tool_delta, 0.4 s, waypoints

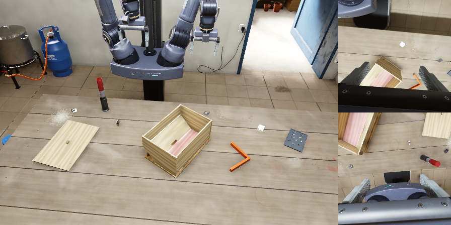R -161 546 1097, 0 100 0, -100 0 9, 110. L 183 622 1151, 0 100 0, 100 0 -9, 110. Base. Camera 1033, 1 67 74, 100 -1 0

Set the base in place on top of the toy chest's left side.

R498502499500500500500 L502498499500500500500 B535538500
